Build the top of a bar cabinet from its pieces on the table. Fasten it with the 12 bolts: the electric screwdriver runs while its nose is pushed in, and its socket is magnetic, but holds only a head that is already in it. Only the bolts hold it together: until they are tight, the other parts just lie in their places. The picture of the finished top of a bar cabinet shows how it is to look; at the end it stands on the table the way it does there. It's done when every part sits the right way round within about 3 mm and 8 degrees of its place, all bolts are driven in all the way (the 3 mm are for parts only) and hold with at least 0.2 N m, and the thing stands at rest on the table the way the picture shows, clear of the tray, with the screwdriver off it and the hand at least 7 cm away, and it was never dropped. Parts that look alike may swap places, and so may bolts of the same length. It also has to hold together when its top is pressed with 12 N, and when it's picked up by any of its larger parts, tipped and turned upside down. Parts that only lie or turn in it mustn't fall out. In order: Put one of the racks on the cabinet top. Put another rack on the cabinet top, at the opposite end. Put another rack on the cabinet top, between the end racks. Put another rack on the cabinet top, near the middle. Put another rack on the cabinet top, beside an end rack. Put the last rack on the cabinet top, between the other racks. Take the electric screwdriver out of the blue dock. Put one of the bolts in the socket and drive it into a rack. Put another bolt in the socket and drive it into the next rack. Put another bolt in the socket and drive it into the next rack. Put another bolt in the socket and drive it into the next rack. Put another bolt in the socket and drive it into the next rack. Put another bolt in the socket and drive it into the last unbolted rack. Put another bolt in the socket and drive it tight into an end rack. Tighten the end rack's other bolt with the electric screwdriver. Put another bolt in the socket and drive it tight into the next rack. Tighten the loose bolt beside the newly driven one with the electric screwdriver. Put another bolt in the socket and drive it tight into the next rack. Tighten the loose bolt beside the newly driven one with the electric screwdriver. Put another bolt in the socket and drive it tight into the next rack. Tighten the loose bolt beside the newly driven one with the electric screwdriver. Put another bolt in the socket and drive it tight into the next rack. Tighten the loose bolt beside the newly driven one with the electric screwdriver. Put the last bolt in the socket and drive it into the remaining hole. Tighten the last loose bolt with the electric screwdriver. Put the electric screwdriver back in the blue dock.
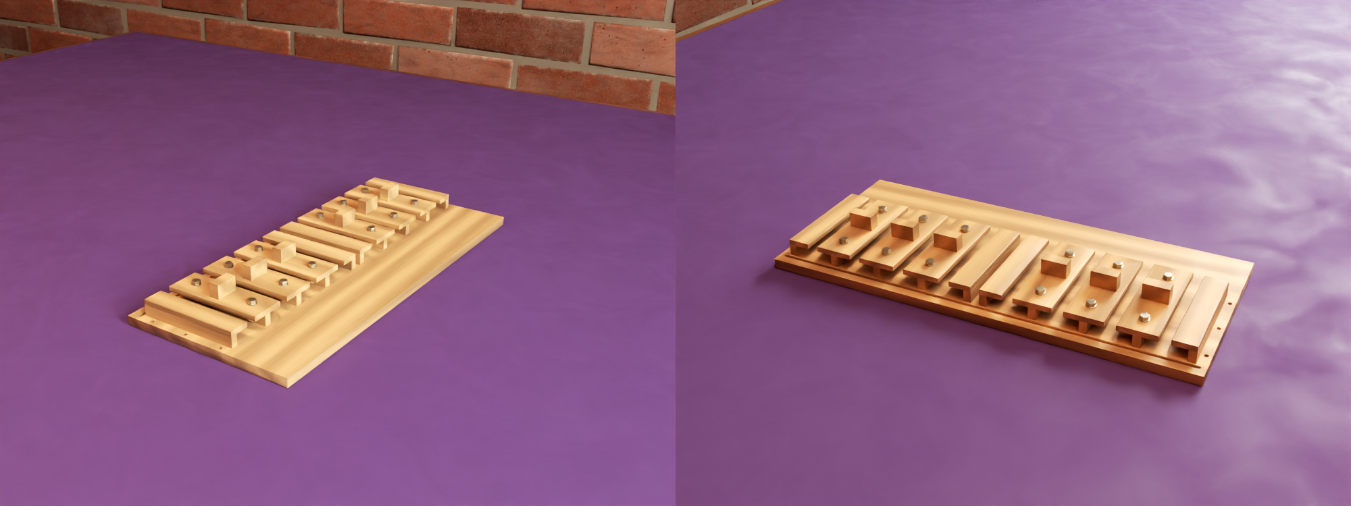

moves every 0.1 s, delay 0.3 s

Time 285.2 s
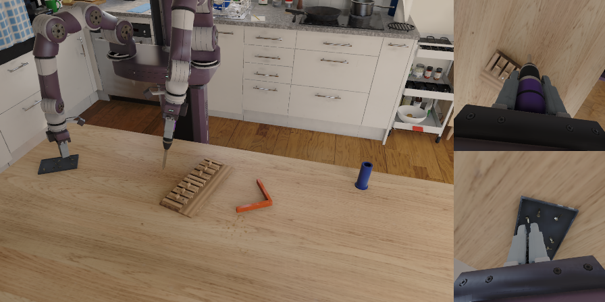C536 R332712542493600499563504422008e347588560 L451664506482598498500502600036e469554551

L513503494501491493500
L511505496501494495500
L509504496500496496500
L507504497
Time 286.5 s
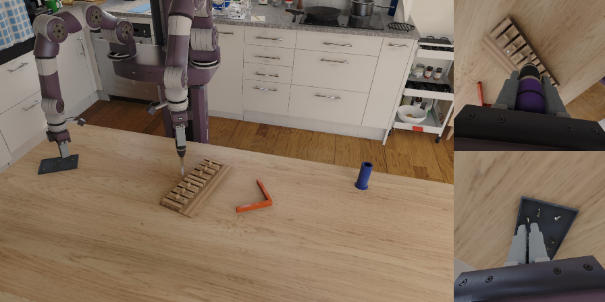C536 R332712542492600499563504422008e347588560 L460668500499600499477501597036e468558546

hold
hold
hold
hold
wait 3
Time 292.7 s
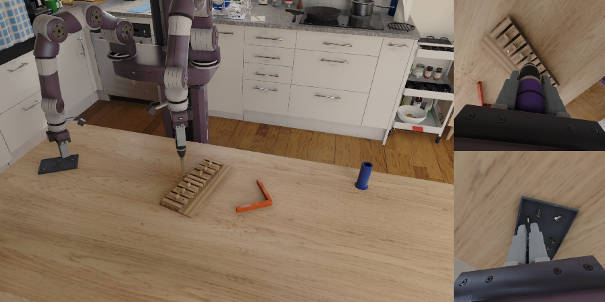C536 R332712542492600499563504422008e347588560 L460668500499600499477501597036e468558546

R501504501 L499507496
R500504501500501501500 L499504497
R500504501 L500503499
R501503501500501500500 L501502500
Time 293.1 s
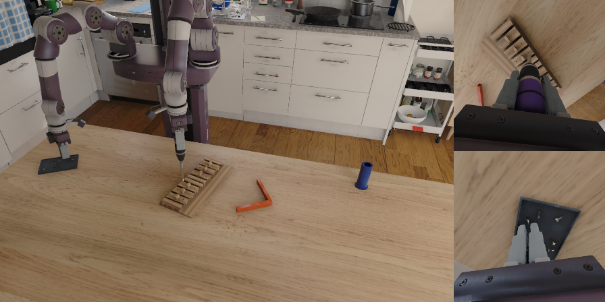C536 R332714542492600500562504421008e347590559 L459671498499600499477501597036e467561543

R501503502 L501502501
R500502502 L500501501
R500502501 L500500501
L500500501
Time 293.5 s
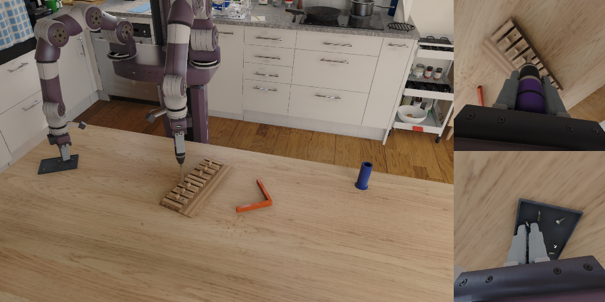C536 R332716542492600500561505421008e347592559 L459673497499600499477501597036e467562542

R500501501
hold
hold
hold
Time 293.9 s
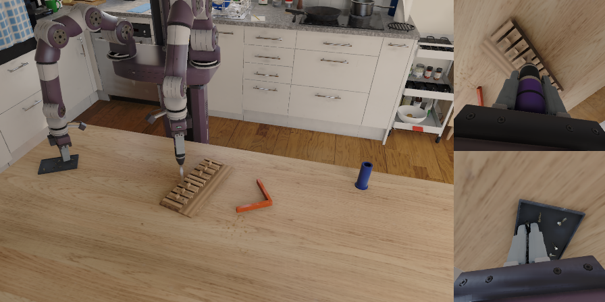C536 R332717542492600500561505421008e347593559 L459674497500600499477501597036e467563542

hold
R501499501
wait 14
L501498501
L501496501
hold
L501496502
L500498502
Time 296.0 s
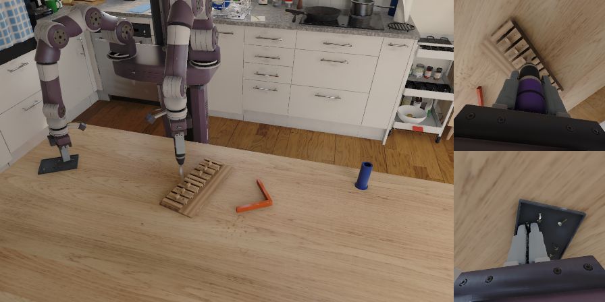C536 R332717542492600500561505421008e347593559 L459674498499600499477501597036e467563542

L500499502
L500500501
L500501501
hold
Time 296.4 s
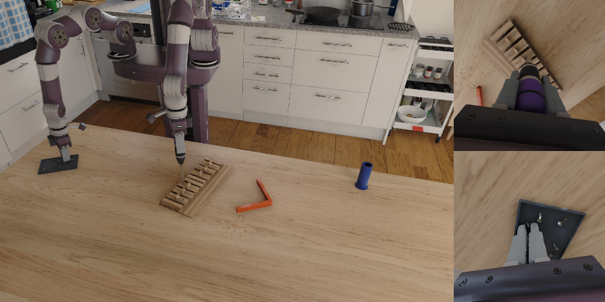C536 R332717542492600500561505421008e347593559 L459673498499600499477501597036e467562542

hold
hold
hold
hold
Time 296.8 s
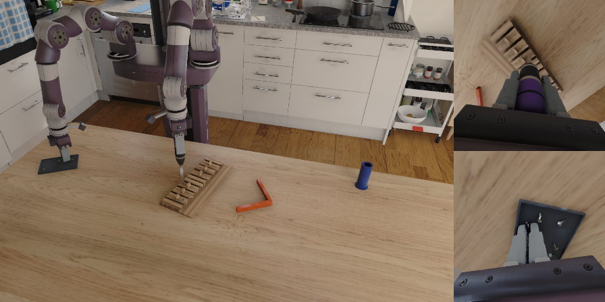C536 R332717542492600500561505421008e347593559 L459674498499600499477501597036e467563542

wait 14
L501499501
L501500501
L501501501
R501498501 L501501501
L501500501
hold
hold
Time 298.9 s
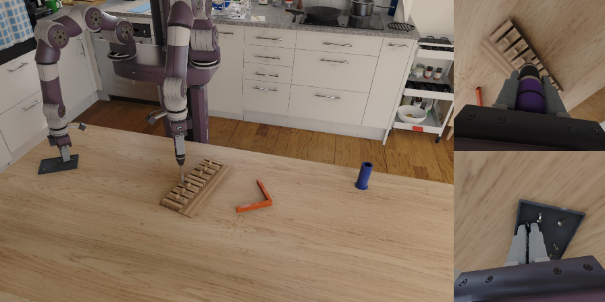C536 R332717542492600500561505421008e347593559 L459675498499600499477501597036e467564542

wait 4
L501497500
L501496500
hold
hold
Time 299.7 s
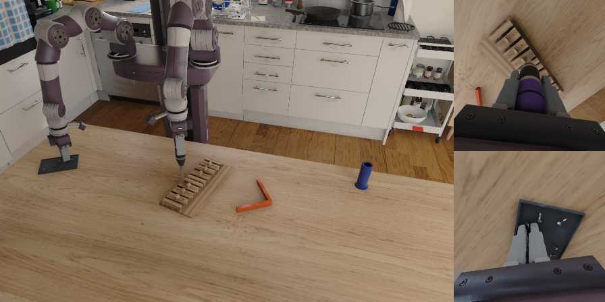C536 R332717542492600500561505421008e347593559 L459675498499600499477501597036e467564542

L500498501
L500499501
L500500501
hold
hold
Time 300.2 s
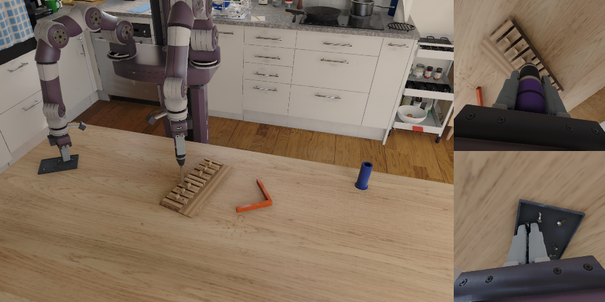C536 R332717542492600500561505421008e347593559 L459675498499600499477501597036e467563542

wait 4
L501499501
hold
hold
L500499500
hold
hold
hold
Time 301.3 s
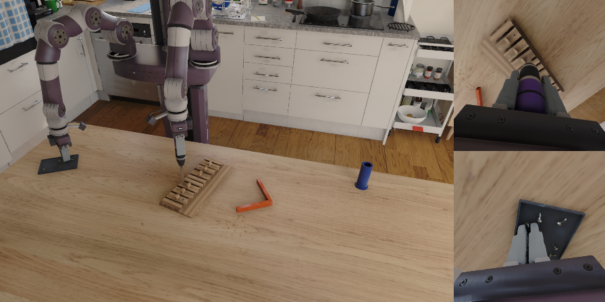C536 R332717542492600500561505421008e347593559 L459675498499600499477501597036e467564541

hold
hold
L501498501
L501496501
L500496502
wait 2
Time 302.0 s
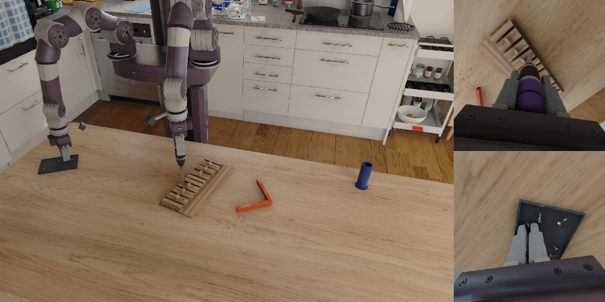C536 R332717542492600500561505421008e347593559 L459675497499600499477501597036e467564542

L500499501
L500500500
L500501501
hold
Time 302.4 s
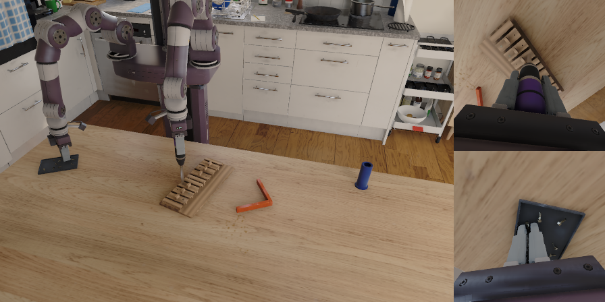C536 R332717542492600500561505421008e347593559 L459675498499600499477501597036e467563542

hold
hold
hold
hold
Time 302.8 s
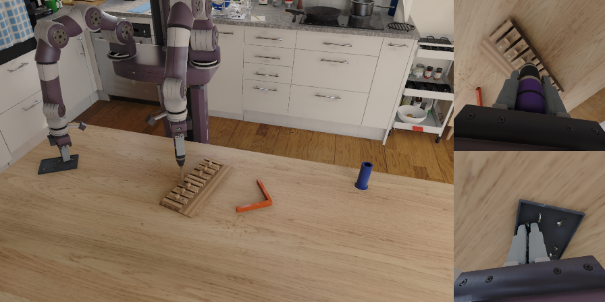C536 R332717542492600500561505421008e347593559 L459675498500600499477501597036e467564542

hold
hold
hold
hold
R500500501
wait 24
R500499501499500500493
L500500501
L500502501
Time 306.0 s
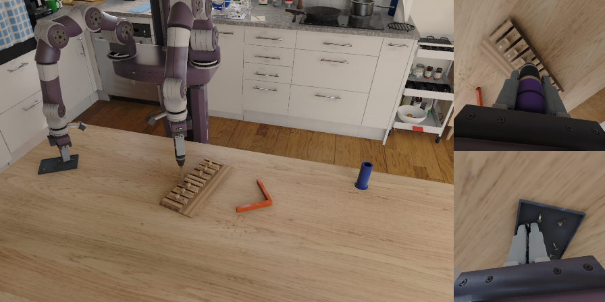C536 R332717542492600500561505421008e347593559 L459675498500600499477501597036e467564542

L500504501
R501499500 L501505501
R501494500 L501504501
R502487500
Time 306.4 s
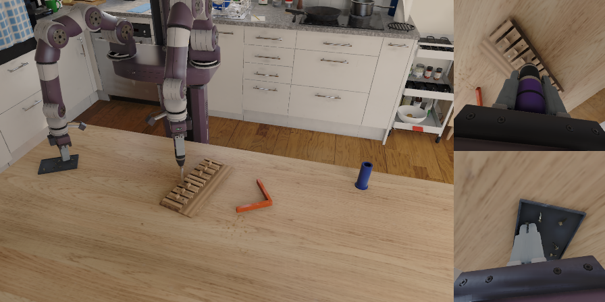C536 R332717542492600499561504421002e347593559 L459676498500600499477501597036e467564541

R505480498500502499500
R511476494499504498500
R524480487497507496500
R538487481496510493500
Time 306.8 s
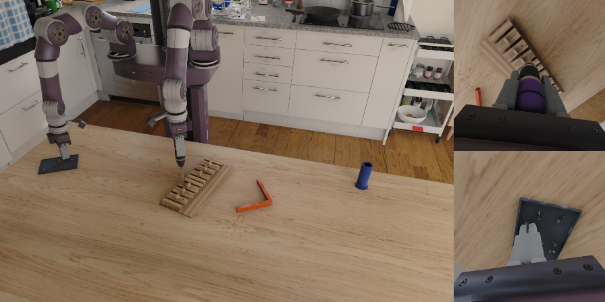C536 R333713542493600499560504420002e348588560 L459676498500600499477501597036e467565541

R546494476496513490500
R548497473495514489500
R548497470494514489500
R548496471495514488500
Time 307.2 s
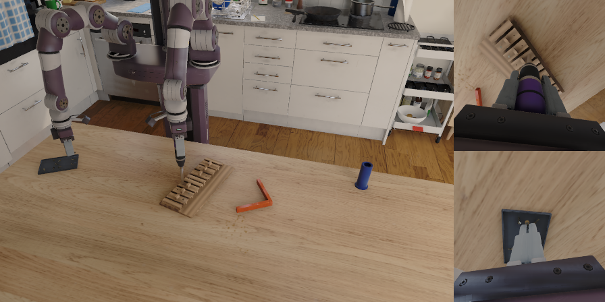C536 R346707534500600495548496412002e355583556 L459676498500600499477501597036e467565541

R548496471496514488500 L500501501
R548497470496515488500
R549498470496515487500 L500501501
R549497471497514487500
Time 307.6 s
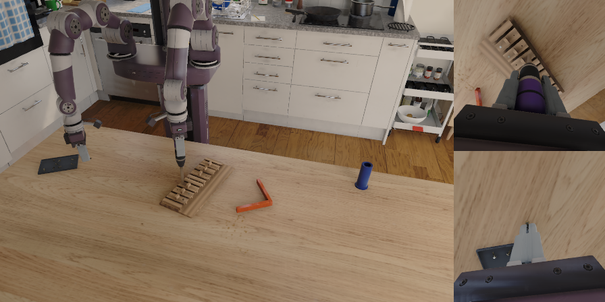C536 R366706523514598488527484405002e365584554 L459676498500600499477501597036e467565541

R548496473498514487500
R548496473498514486500
R549497473498513486500
R549497473499513486500
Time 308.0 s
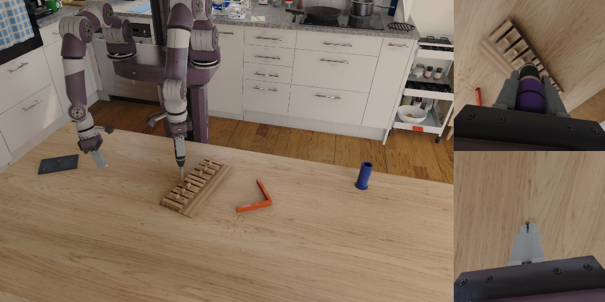C536 R386705510527594480504479402002e375588551 L459676498500600499477501597036e467565541

R548497473499513486500
R547496474500513486500
R547496474501513486500
R547496472501513485500
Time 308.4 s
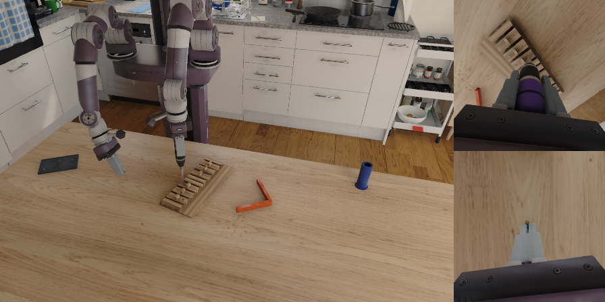C536 R407704499540588473481479404002e384593549 L459676498499600499477501597036e467565541

R546496471501512485500
R544496471501512485500
R542499473501511485500
R539502476502509487500
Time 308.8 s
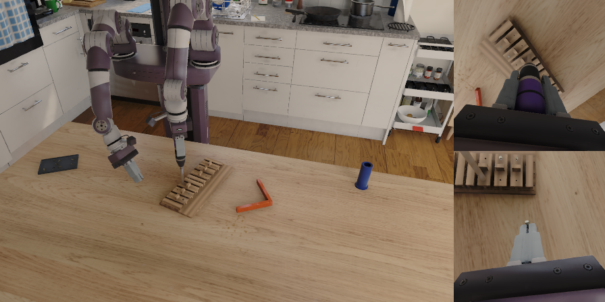C536 R426703487551579467461488409002e393601547 L459676498499600499477501597036e467565541

R532507481501507490500
R523514487500504494500
R515517492
R508516495
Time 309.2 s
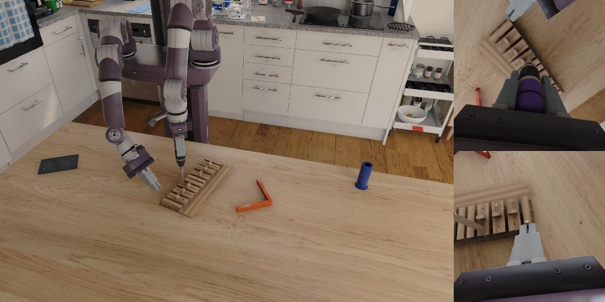C536 R442704477560571462448498415002e399612545 L459676498499600499477500597036e467565541

R504512498
R501509501
R499506502
R498506502 L500501501
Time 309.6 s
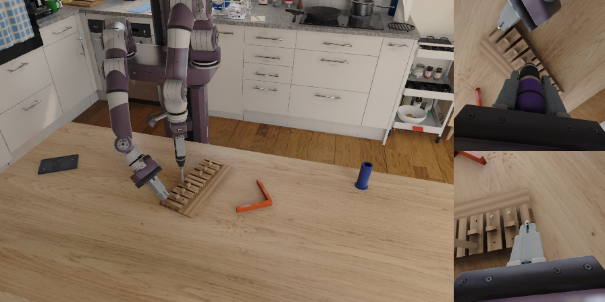C536 R447711474561569461447499415002e401623546 L459676498499600499477500597036e467565541

R498507502
hold
R498507502501501501500
hold
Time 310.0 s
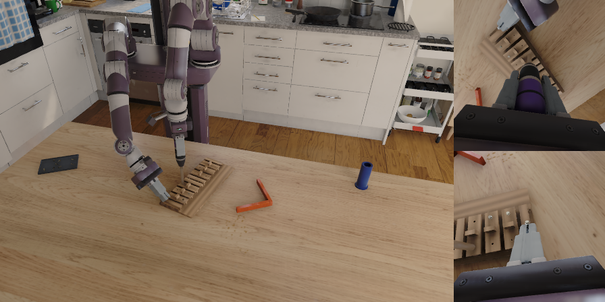C536 R447711474561568461447499415002e401625547 L459676498499600499477501597036e467565541

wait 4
L500500501
L500498501
L499494501
L497486502500500502500
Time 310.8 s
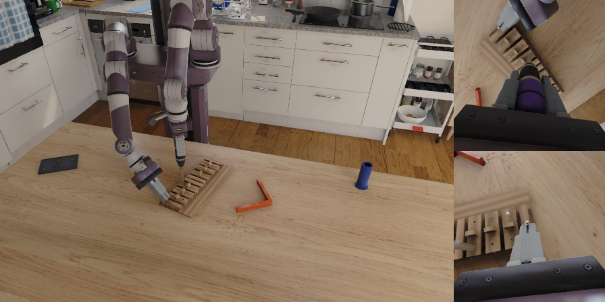C536 R447711474561568461446500416002e401625547 L459676498499600499477501597036e467565541

L495479504500500504500
R498507503 L493480507500501506500
R498506503 L490484510499502509500
R499503502 L488488512499502511500
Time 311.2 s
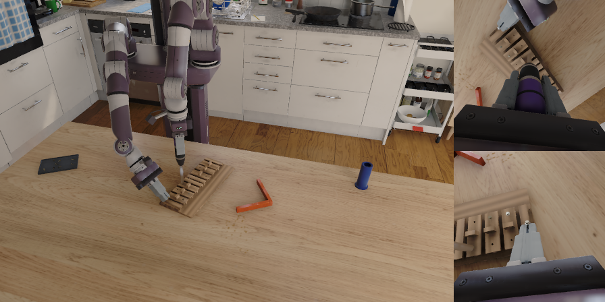C536 R447711474562568461446500416002e401625546 L459673498497600498477501597036e468561544

R497497503 L487491514499502513500
R492488507500499502500 L485493515498502514500
R485480511500497502500 L484494517498502514500
R477480517501494503500 L485494518498502514500
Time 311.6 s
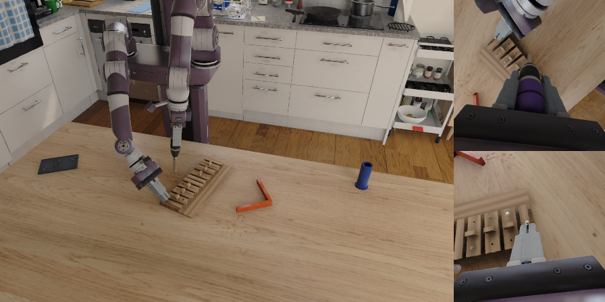C536 R447711474561569461446500416002e401623546 L454667502484599497480499598036e470557548

R470485523501492505500 L484495518498502515500
R465490528502489507500 L484496516497502515500
R461494532502486508500 L483498515497502515500
R457498536503484508500 L483499515497502514500
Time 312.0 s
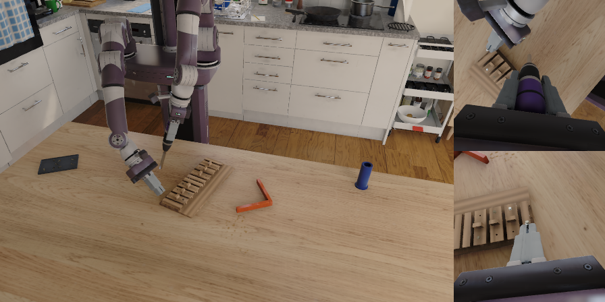C536 R440704479560571464451498413002e396610545 L448666509464593495483498598036e473556553

R455500538503482508500 L482499516497502514500
R455500538503482508500 L482500515497502513500
R456499537503482507500 L481503513498502512500
R458499537503482506500 L481506510498502510500
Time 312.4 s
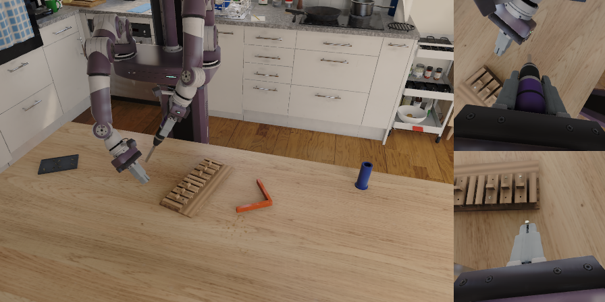C536 R423702492558578477469495405002e387600546 L441666515445583493486499599036e475559556

R462501535504483505500 L482508507498501508500
R468501530504485504500 L485509505499500506500
R474500523503488503500 L489508503
R481500516502492502500 L493505501499500502500
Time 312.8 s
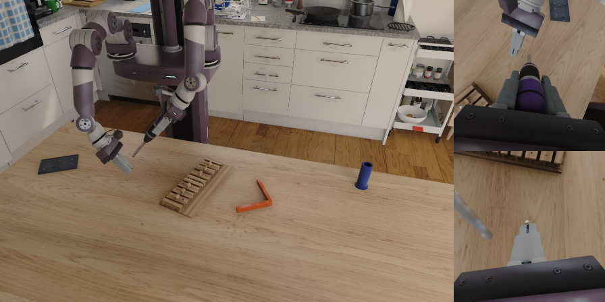C536 R406702507554584493495496400002e377595547 L433668519433574492488500599036e474564555

R488500511501495501500 L495503501
hold
L500499501500500500500
R500499501
